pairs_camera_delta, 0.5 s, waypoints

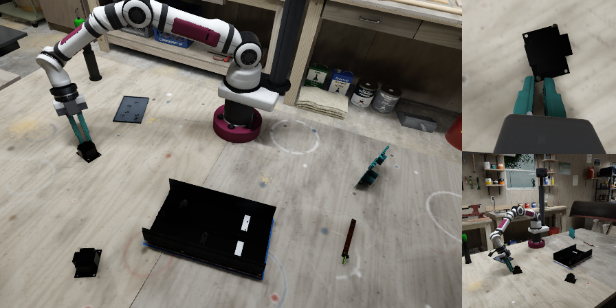R -453 -42 895, 12 86 49, -84 36 -42, 10. Camera 1432, 8 -69 -72

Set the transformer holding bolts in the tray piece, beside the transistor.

position x=+16 y=-51 z=-77 rotation rx=+9.7 ry=+22.7 rz=+21.3 grip=+42
